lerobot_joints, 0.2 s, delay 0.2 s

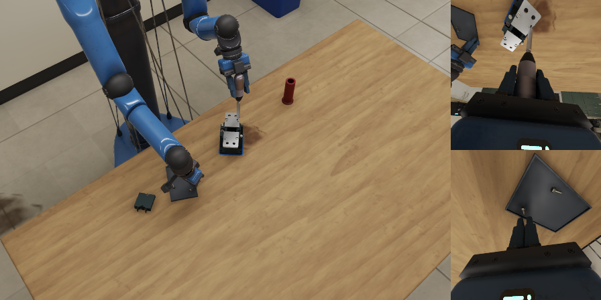R joints -1 21 63 15 -88 -106, 539 -151 33, -7 25 -96, -96 -27 0, 6. L joints -14 -2 131 0 -100 -1, 468 116 253, 46 -12 -88, 26 96 0, 39. Torso joints 742. Base. Camera 1242 -577 1359, -45 37 -81, 64 77 -1
{"right_j1.pos": -1.0, "right_j2.pos": 20.8, "right_j3.pos": 62.9, "right_j4.pos": 14.7, "right_j5.pos": -88.0, "right_j6.pos": -105.9, "right_grip.pos": 7, "left_j1.pos": -14.4, "left_j2.pos": -2.3, "left_j3.pos": 130.6, "left_j4.pos": 0.0, "left_j5.pos": -100.0, "left_j6.pos": -0.9, "left_grip.pos": 41, "t1.pos": 742.3, "forward.pos": 0.0, "left.pos": 0.0, "turn_left.pos": 0.0}

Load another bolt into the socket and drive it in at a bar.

{"right_j1.pos": -0.4, "right_j2.pos": 21.1, "right_j3.pos": 61.8, "right_j4.pos": 14.8, "right_j5.pos": -87.1, "right_j6.pos": -105.4, "right_grip.pos": 9, "left_j1.pos": -14.5, "left_j2.pos": -2.6, "left_j3.pos": 130.7, "left_j4.pos": -0.1, "left_j5.pos": -99.8, "left_j6.pos": -0.8, "left_grip.pos": 1, "t1.pos": 742.4, "forward.pos": 0.0, "left.pos": 0.0, "turn_left.pos": 0.0}
